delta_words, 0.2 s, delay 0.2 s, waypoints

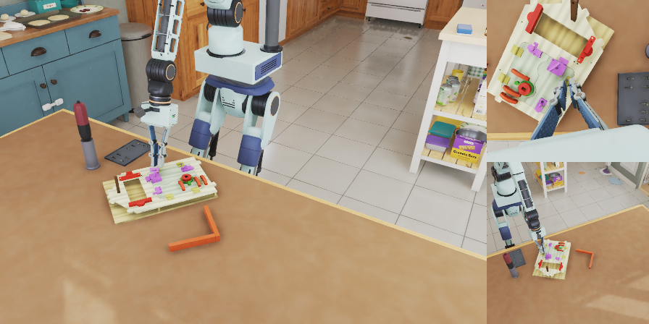R -267 715 1118, -10 97 -23, -94 -2 35, 9. Base. Camera 773, 0 54 84, 100 0 0

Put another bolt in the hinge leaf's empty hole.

R right 1 up 12 away 1 tipaway 0 open 13 B500500500
